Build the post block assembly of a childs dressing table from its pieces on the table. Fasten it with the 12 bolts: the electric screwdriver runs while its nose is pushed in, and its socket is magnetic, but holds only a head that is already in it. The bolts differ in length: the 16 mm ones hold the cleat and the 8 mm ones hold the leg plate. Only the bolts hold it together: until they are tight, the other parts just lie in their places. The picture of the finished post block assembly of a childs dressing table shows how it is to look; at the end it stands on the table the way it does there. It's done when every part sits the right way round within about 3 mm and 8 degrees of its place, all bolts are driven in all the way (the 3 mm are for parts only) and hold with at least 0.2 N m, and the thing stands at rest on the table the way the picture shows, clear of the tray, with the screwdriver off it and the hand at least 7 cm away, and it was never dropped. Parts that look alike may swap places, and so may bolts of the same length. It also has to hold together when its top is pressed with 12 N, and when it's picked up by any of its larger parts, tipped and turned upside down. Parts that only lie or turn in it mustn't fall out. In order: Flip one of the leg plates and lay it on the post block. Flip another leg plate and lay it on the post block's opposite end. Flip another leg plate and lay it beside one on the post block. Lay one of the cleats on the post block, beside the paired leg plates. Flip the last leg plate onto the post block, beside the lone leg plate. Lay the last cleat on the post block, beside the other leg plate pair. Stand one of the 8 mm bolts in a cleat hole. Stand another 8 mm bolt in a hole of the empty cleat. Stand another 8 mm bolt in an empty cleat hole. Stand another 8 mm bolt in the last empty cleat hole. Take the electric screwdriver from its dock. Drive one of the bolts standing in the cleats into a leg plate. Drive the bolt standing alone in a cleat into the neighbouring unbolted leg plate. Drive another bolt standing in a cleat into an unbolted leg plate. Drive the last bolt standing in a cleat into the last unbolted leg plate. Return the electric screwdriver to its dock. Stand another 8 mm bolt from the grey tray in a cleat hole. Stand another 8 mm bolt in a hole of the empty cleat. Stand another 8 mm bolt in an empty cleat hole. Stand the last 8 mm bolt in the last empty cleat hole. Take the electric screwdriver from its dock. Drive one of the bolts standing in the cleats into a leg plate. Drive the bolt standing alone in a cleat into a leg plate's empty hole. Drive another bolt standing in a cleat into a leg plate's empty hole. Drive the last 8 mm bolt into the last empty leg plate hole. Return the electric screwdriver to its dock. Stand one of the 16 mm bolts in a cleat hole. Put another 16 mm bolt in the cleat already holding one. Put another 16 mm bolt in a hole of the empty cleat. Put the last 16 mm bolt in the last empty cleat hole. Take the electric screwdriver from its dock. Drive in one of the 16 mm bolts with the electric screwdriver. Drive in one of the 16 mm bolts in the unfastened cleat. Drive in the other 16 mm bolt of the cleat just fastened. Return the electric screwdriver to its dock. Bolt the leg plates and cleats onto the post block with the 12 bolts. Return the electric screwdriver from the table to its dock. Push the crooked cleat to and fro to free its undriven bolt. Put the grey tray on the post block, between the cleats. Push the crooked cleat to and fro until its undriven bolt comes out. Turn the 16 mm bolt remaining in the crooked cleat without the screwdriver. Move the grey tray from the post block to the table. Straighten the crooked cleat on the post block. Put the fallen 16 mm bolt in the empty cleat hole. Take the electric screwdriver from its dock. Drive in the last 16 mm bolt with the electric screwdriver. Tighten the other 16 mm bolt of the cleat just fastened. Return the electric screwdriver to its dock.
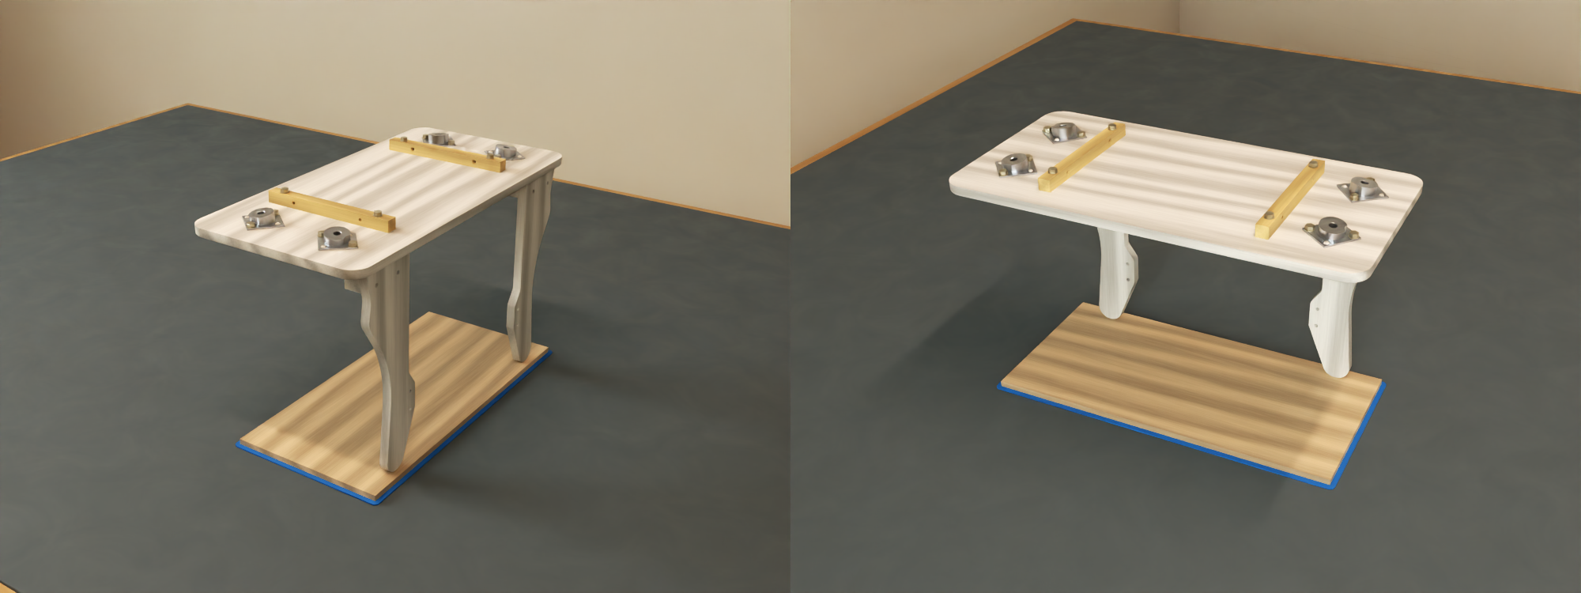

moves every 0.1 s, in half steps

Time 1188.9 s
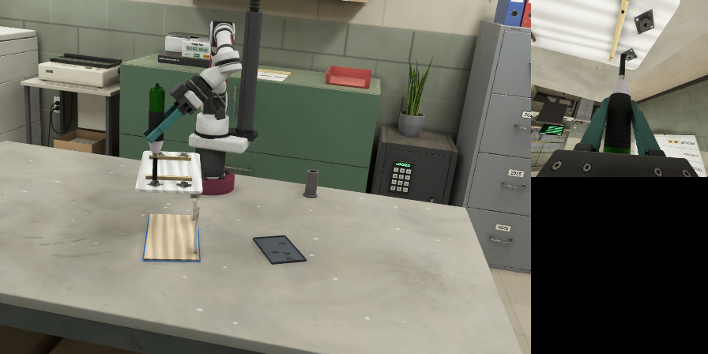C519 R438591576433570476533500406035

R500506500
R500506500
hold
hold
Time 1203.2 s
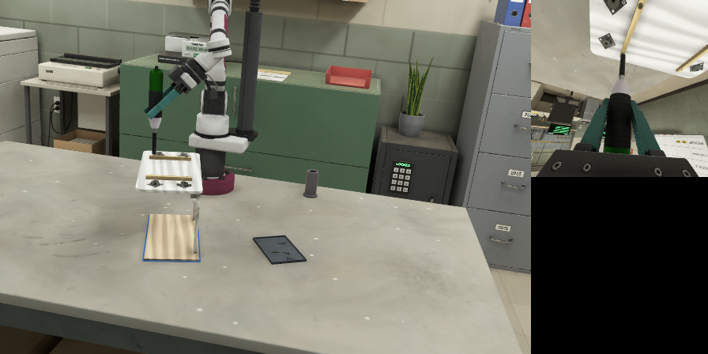C519 R430588621433570476533500406035

R500504503
R500504500
R502504499
R500504500
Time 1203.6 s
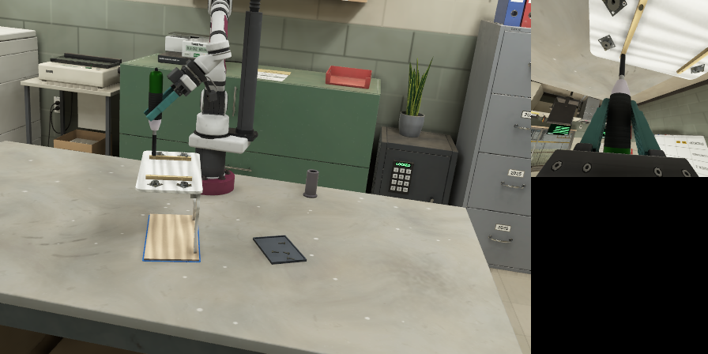C519 R430590621433570476533500406035

R501502502
R501502502
R500504500
R500504500
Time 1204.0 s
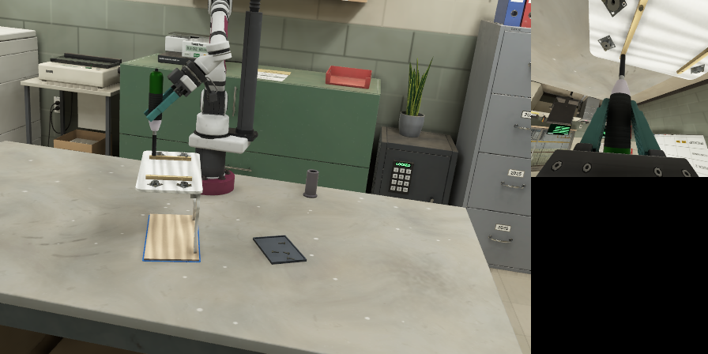C519 R430590621433570476533500406035

hold
hold
hold
hold
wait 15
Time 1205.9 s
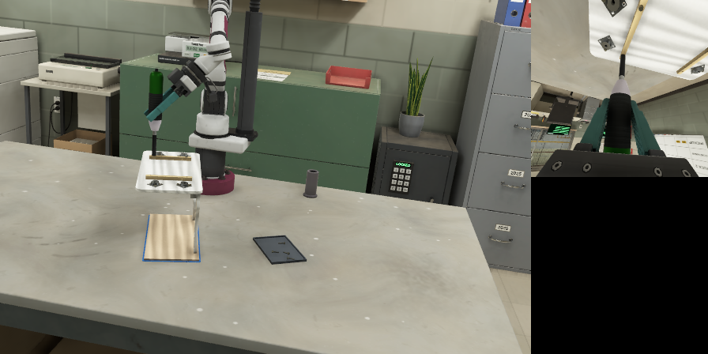C519 R430590621433570476533500406035

hold
hold
hold
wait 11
R501496502
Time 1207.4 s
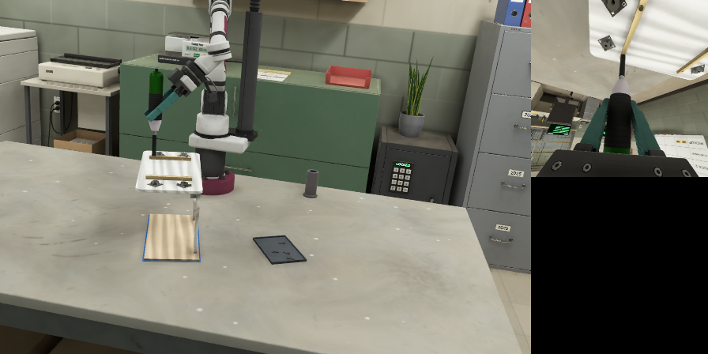C519 R430590621433570476533500406035

R501490502
R500480500
R500472500
R504470505
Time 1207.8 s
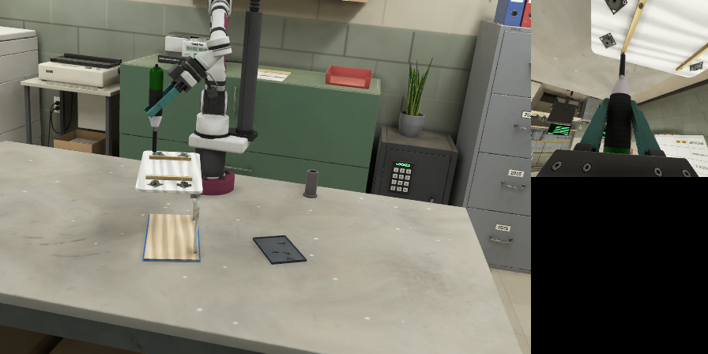C519 R430586622433571476533500406035

R508472514
R517482530
R522494543
R521506542
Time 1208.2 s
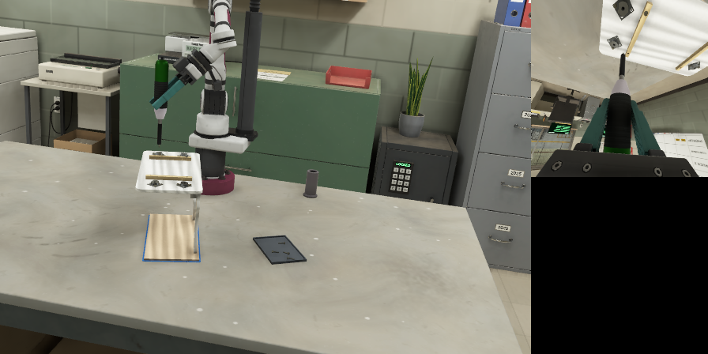C519 R433583627433570476534500406035

R515514534
R507518520
R503518508
R501512502
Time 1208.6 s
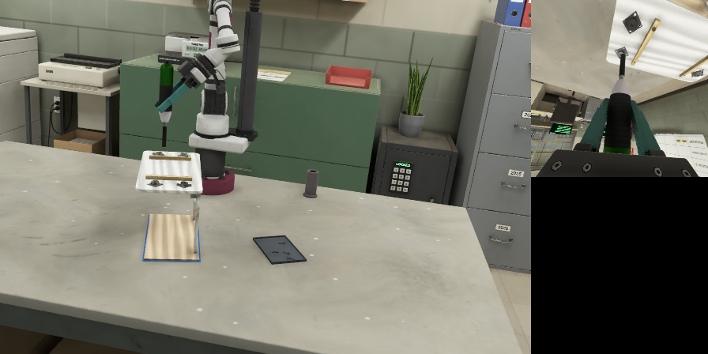C519 R435586632433570476533500406035

R502506499
hold
hold
hold
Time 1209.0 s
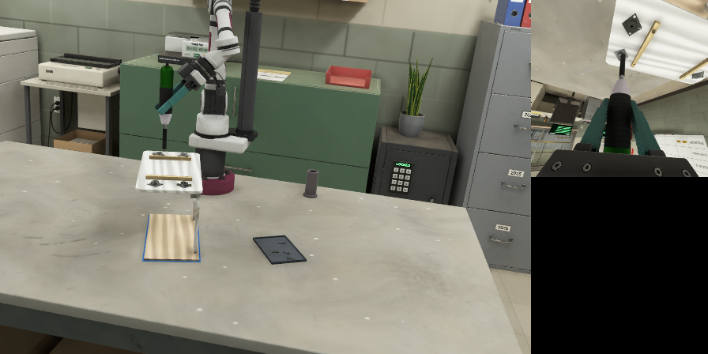C519 R435587632433570476533500406035

hold
hold
R500498500
hold
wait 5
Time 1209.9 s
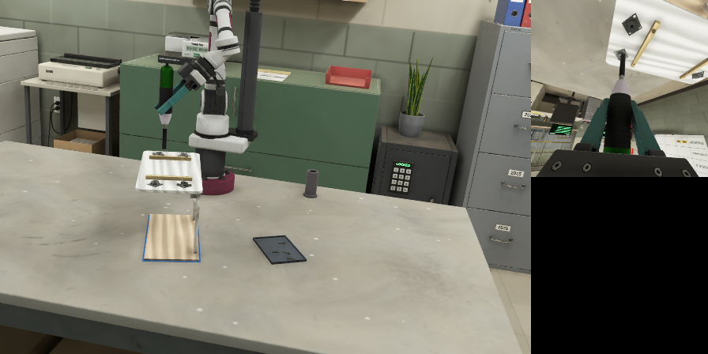C519 R435587632433570476533500406035

hold
hold
hold
hold
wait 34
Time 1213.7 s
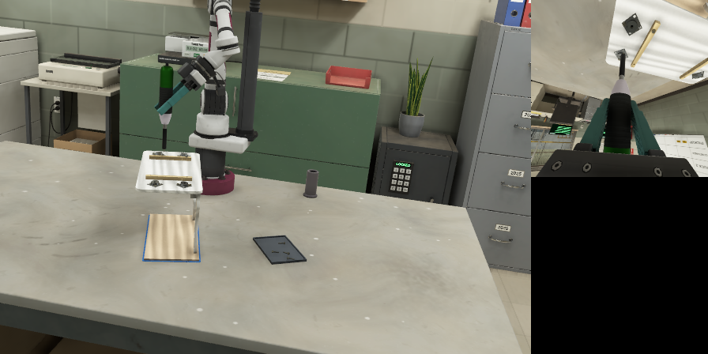C519 R435587632433570476533500406035

hold
hold
hold
hold
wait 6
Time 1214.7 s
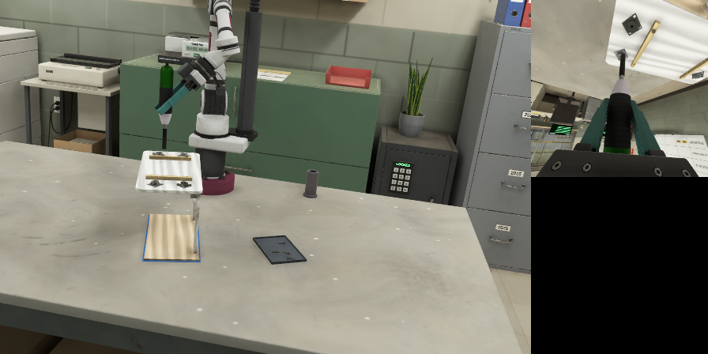C519 R435587632433570476533500406035

hold
hold
hold
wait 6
R500502500
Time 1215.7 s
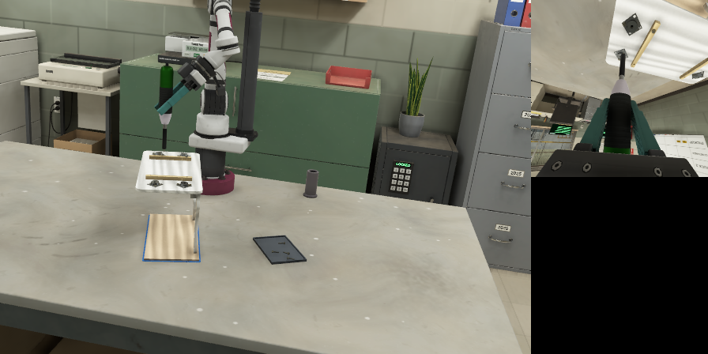C519 R435587632433570476533500406035

R500504500
R501504502
R501504502
R500506500
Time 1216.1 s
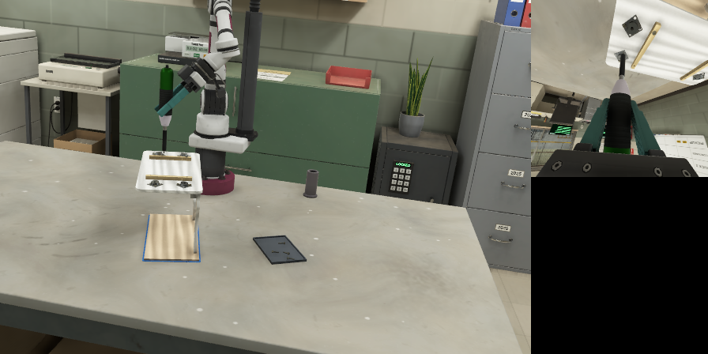C519 R435589632433570476533500406035

R500506500
R502504499
R502504499
R502504499
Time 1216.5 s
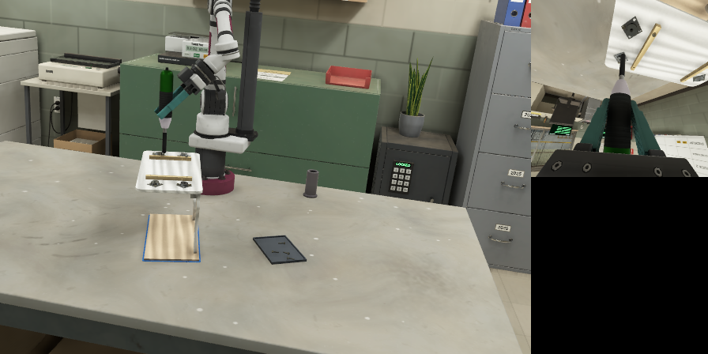C519 R435590632433570476533500406035

R500504500
R500504500
R501504502
R501508502
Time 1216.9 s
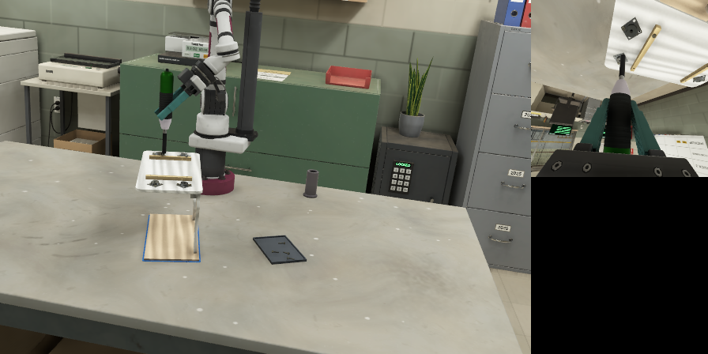C519 R435591632433570476533500406035

hold
R500506500
hold
hold
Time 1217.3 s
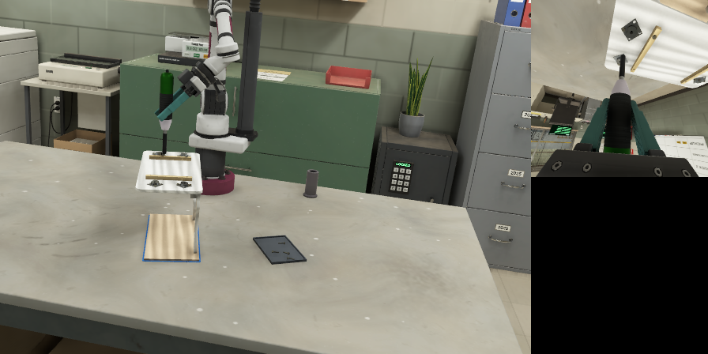C519 R435591632433570476533500406035

R500504500
hold
hold
R500504500
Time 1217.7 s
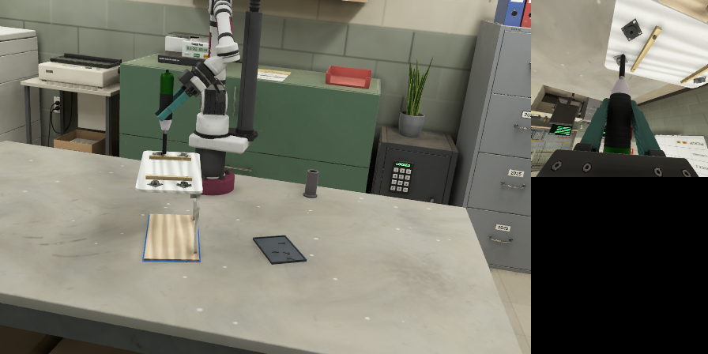C519 R435592632433570476533500406035

hold
hold
R500504500
hold
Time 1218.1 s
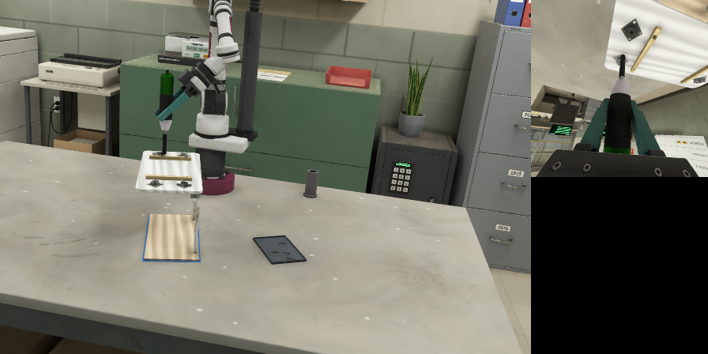C519 R435592632433570476533500406035

hold
R500504500
hold
R500506500
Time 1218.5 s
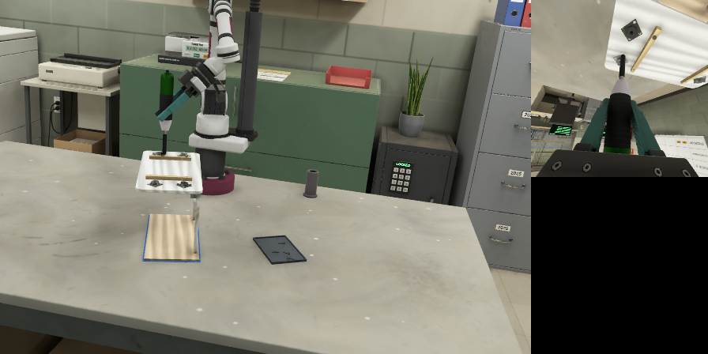C519 R435592632433570476533500406035

hold
hold
hold
hold
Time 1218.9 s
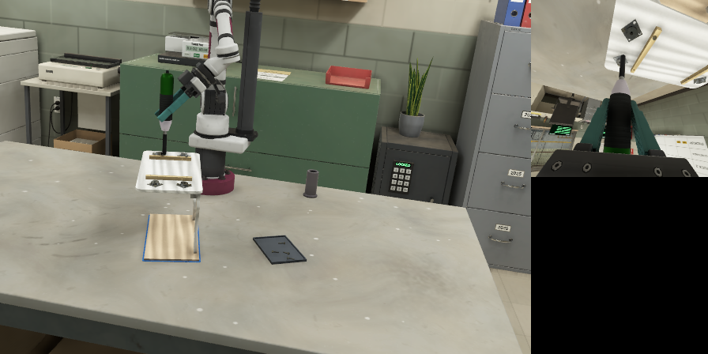C519 R435592632433570476533500406035

hold
hold
hold
R500504500
